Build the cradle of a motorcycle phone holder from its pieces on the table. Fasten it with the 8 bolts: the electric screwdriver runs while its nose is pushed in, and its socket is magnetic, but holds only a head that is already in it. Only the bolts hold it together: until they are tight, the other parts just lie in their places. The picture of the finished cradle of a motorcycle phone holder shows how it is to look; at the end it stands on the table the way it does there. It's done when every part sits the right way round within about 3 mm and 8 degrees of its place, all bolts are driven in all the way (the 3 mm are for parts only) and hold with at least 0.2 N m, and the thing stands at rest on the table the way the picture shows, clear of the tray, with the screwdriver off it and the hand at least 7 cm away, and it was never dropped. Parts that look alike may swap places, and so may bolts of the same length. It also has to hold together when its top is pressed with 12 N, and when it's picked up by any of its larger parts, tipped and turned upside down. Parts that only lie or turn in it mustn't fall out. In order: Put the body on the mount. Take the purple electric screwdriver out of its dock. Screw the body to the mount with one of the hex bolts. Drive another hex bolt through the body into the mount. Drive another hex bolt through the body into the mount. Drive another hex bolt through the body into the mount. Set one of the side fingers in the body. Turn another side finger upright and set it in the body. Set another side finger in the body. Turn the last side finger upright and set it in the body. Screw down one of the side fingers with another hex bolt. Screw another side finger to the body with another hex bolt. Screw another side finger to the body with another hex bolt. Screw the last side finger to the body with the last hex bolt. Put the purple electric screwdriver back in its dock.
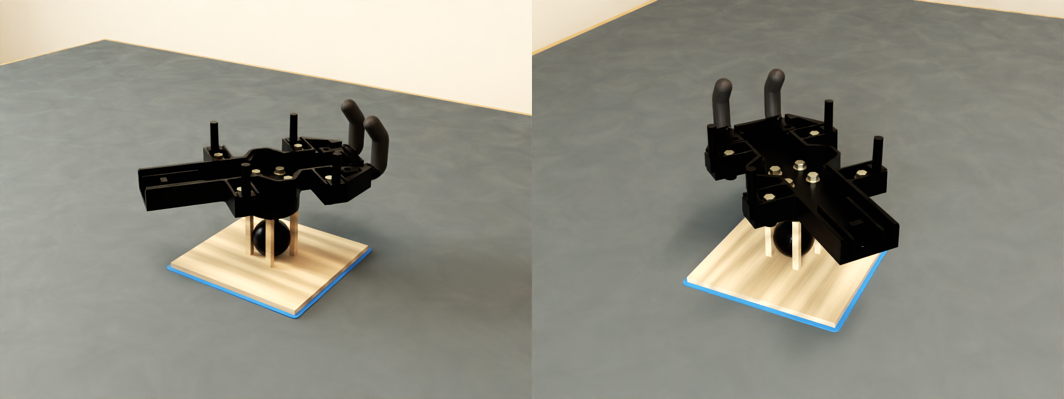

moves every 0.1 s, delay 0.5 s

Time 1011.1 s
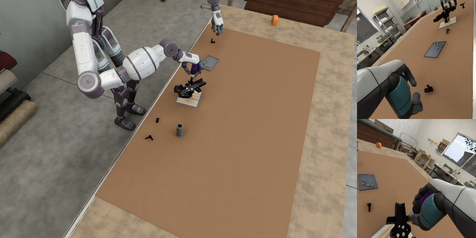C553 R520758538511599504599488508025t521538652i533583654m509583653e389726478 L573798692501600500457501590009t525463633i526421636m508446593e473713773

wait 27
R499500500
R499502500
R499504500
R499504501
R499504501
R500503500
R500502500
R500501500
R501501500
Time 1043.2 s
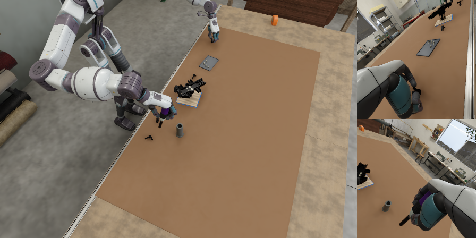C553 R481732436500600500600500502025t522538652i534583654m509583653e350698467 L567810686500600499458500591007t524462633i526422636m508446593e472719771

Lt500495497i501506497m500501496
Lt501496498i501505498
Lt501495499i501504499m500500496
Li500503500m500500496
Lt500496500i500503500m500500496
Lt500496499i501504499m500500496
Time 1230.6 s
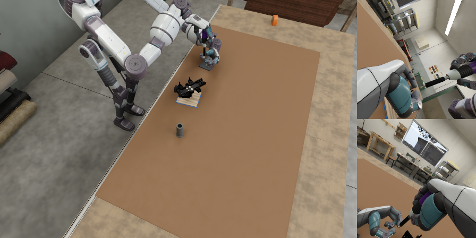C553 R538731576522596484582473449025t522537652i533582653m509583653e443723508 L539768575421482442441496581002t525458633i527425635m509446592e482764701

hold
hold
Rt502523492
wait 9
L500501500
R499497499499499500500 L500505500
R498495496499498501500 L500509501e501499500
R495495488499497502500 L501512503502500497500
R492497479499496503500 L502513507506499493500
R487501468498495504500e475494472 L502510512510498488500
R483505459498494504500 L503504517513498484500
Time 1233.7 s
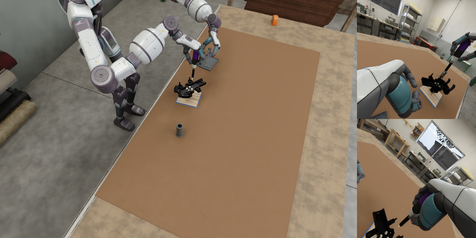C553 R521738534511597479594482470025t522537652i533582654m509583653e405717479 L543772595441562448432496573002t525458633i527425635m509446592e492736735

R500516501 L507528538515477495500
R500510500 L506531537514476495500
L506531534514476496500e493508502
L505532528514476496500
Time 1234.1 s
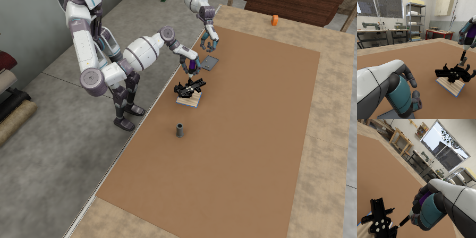C553 R516748526509597479595485474025t522537652i533582654m509583653e395718475 L545773606466586463423497564002t525458633i527425635m509446592e492722746

L503532518515476496500
L501534509515476496500
L499530501513478496500
L498526498512482497500
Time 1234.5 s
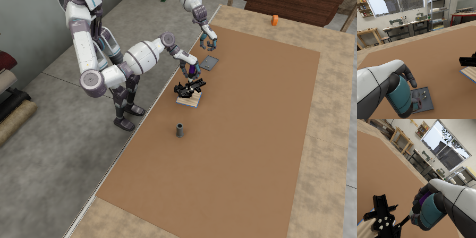C553 R517755526509597479595485474025t522537652i533582654m509583653e394721476 L549784622483595473407494536002t525458633i527425635m509446592e487722753

L498520498509487498500e506519473
L499514499506492499500
L499508500504496499500
L499503500
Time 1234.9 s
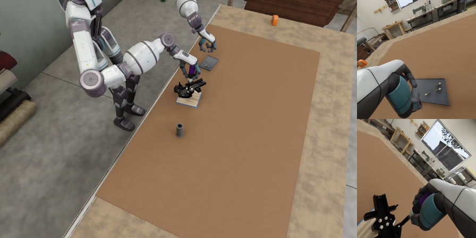C553 R516755526509597479595485474025t522537652i533582654m509583653e394721476 L551797631495599487400495502002t525458633i527425635m509446592e487730747

hold
hold
hold
hold
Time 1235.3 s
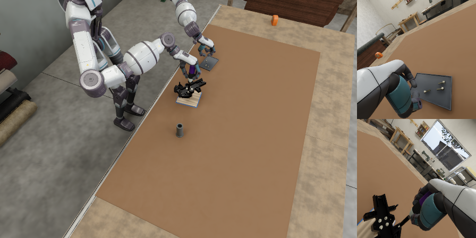C553 R517755526509597479595485474025t522537652i533582654m509583653e394721476 L551805631500600498402499482002t525458633i527425635m509446592e489738737

hold
hold
L500500500
Rt501523492
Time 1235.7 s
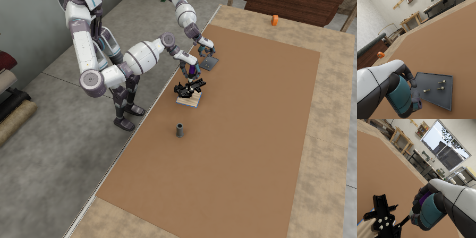C553 R517755526509597479595485474025t522537652i533582654m509583653e394721476 L551806631500600500402500481002t525458633i527425635m509446592e489739736

hold
hold
hold
hold
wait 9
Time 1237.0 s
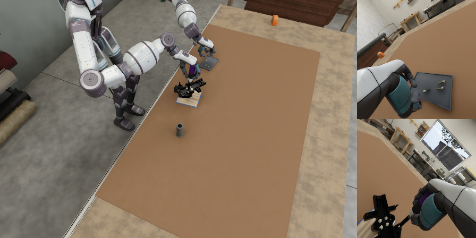C553 R517755526509597479595485474025t522537652i533582654m509583653e394721476 L551806631500600500402500481002t525458633i527425635m509446592e489739736

hold
hold
hold
hold
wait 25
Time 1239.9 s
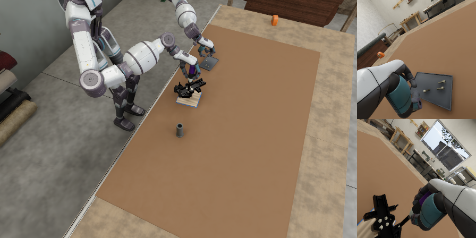C553 R517755526509597479595485474025t522537652i533582654m509583653e394721476 L551806631500600500402500481002t525458633i527425635m509446592e489739736

hold
Ri498490498
hold
hold
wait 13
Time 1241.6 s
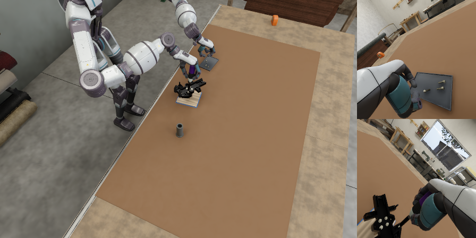C553 R517755526509597479595485474025t522537652i533583654m509583653e394721476 L551806631500600500402500481002t525458633i527425635m509446592e489739736

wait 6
R500501500
R500504500
R500505500
R500505500
R500505500
R499505500
R499503500
R500501500
hold
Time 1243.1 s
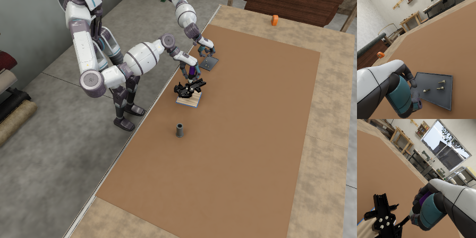C553 R517757526509597479595485474025t522537652i533583654m509583653e393722476 L551806631500600500402500481002t525458633i527425635m509446592e489739736

R500500500
R500500500
hold
R500499499501500499500
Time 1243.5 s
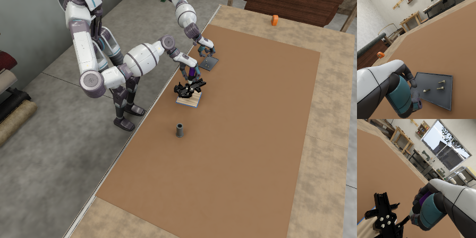C553 R516759526509597479595485474025t522537652i533583654m509583653e393723476 L551806631500600500402500481002t525458633i527425635m509446592e489739736

R499499499501500498500
R497499498502500497500t500523492
R495500497503500496500
R494500496504500496500
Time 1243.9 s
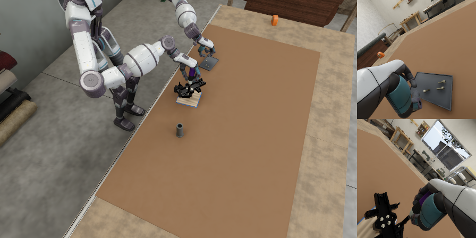C553 R517760526509597479595485474025t522537652i533583654m509583653e393723477 L551806631500600500402500481002t525458633i527425635m509446592e489739736

R494500496503500496500t501523492i499490497
R494500496503500496500
R494500496504500496500
R494499496503500496500
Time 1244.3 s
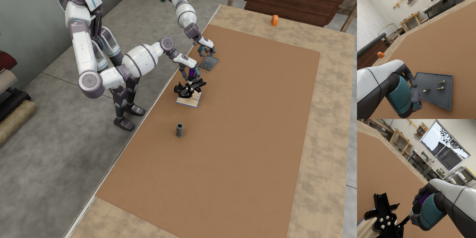C553 R516760525512597481595483473025t521537652i533582654m509583653e391723476 L551806631500600500402500481002t525458633i527425635m509446592e489739736

R497500498
R499503499
R501502500t502523492
R500502500
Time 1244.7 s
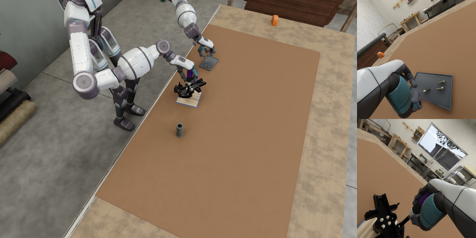C553 R514760524517597485594479472025t521537652i533582654m509583653e384723475 L551806631500600500402500481002t525458633i527425635m509446592e489739736

hold
hold
hold
hold
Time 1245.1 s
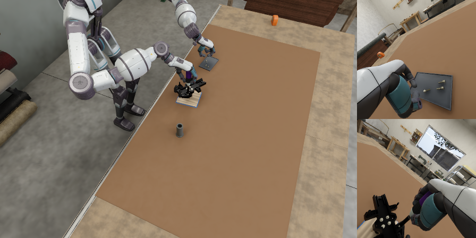C553 R513761523520597487593477472025t521537652i533582654m509583653e380723474 L551806631500600500402500481002t525458633i527425635m509446592e489739736

R500499501
hold
hold
hold
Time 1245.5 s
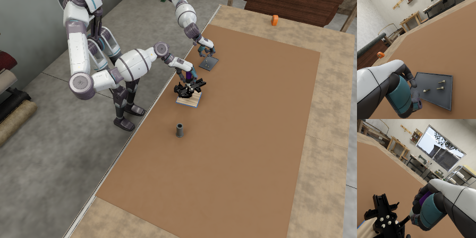C553 R513761523520597487593477472025t521537652i533582654m509583653e380724474 L551806631500600500402500481002t525458633i527425635m509446592e489739736

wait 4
R500501500
R500504500
R500507500
R499508500
R499508500
R500506499
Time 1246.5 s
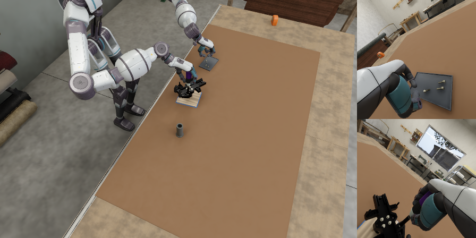C553 R513762523520597487593477472025t521537652i533582654m509583653e380724474 L551806631500600500402500481002t525458633i527425635m509446592e489739736

hold
R500505501
hold
R499505500
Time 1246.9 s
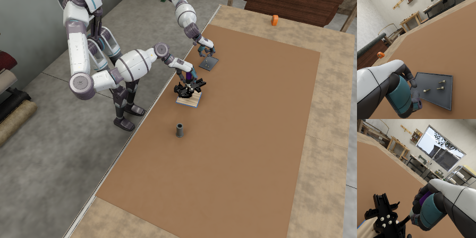C553 R513763523520597487593477472025t521537652i533582654m509583653e380724474 L551806631500600500402500481002t525458633i527425635m509446592e489739736

R499506499t503523492
hold
R500505500
hold
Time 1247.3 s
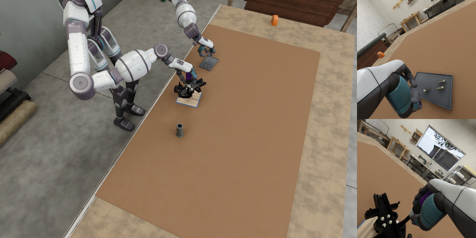C553 R513763523520597487593477472025t521537652i533582654m509583653e380725474 L551806631500600500402500481002t525458633i527425635m509446592e489739736

hold
Rm500488496
hold
Re493541520
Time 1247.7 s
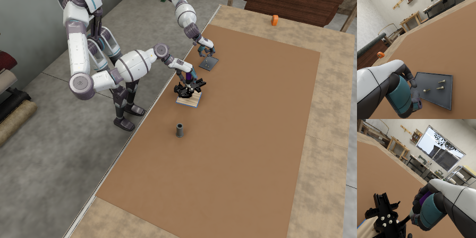C553 R513764523521597487593476472025t521538652i533582654m509583653e380725474 L551806631500600500402500481002t525458633i527425635m509446592e489739736

hold
L500501499
L501501496
L501504493
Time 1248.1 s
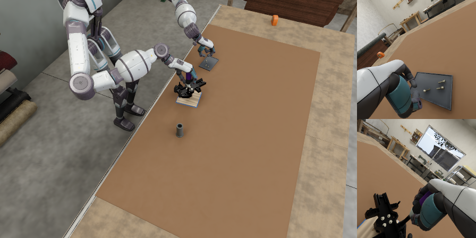C553 R513764523521597487593477472025t521538652i533582654m509583653e380725474 L551806631500600500402500481002t525458633i527425635m509446592e489739736

L501507489
L502509487500499500500
R500505500 L502511486
L501511489
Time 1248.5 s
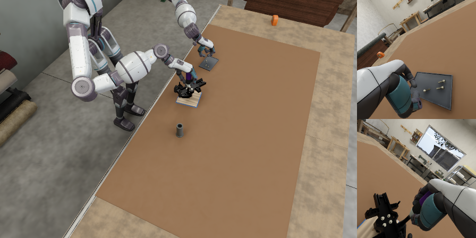C553 R513764523521597487593477472025t521538652i533582654m509583653e378735479 L551806631500600500402500481002t525458633i527425635m509446592e489739736

L501511493
L501510497
L501509499
L500508500
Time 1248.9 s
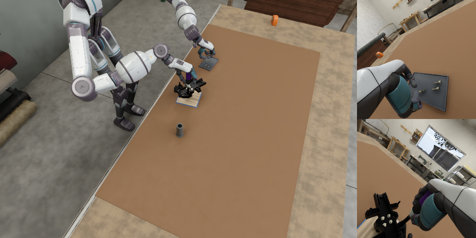C553 R513764523521597487593477472025t521538652i533582654m509583653e378735479 L551808627500600500402500480002t525458633i527425635m509446592e490742732

R500505500 L500506500
L501503500
L500503499
Rt503523492 L500503499500500501500
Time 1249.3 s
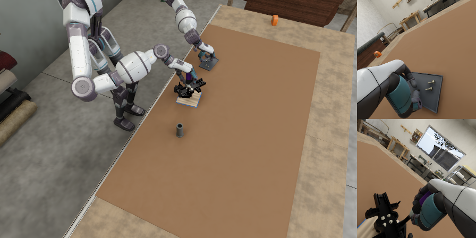C553 R513764523521597487593477472025t521538652i533582654m510583653e378735479 L551813624500600500402500480002t525458633i527425635m509446592e490744728

Lt499501500
R500505500
hold
Li499498502
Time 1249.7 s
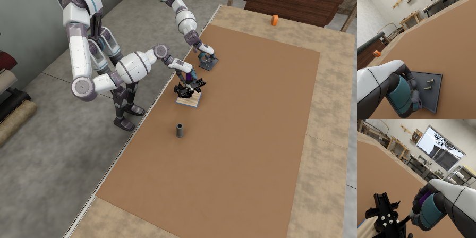C553 R513764523521597487593477472025t521538652i533582654m510583653e378735480 L552815624500600500402500480002t525458633i527426635m509446592e489745728

L500502500
Rt504523492 L500501500
R500505500 L500500500t500497500i500501501
Rt509523493i498492498 Lt501496499i501502500
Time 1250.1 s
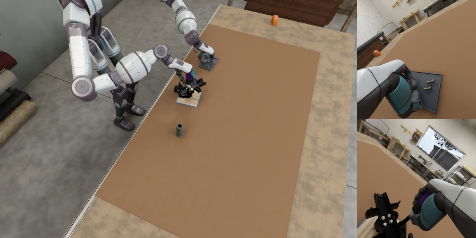C553 R513764523521597487593477472025t521538652i533582654m510583653e378735480 L552815624500600500402500480002t524458633i527426634m509446592e489745728

Lt501493497i501506497m500500496
Ri498490497 Lt501492496i501508496
L500501499t501494498i501505498m500500496
Lt501495498i501505498m500500496
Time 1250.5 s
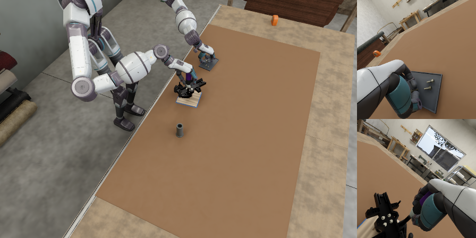C553 R513765523521597487593477473025t517537652i533581653m510584654e378735480 L552814624500600500402500480002t524459633i527426635m509446592e489745728

Lm500500496
L500501500t501494498i501506498m500500496
Lt500494498m500500496
Li501507497m500500496
